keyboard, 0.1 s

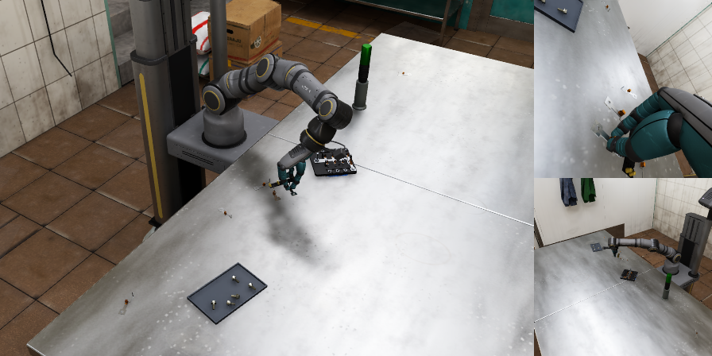R 69 880 1113, 1 100 0, -97 1 -22, 0, tips 13 34 104, 14 47 106, 5 37 56. Base. Camera 949, 1 61 79, 100 -1 0

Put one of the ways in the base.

B 0 14 0.0
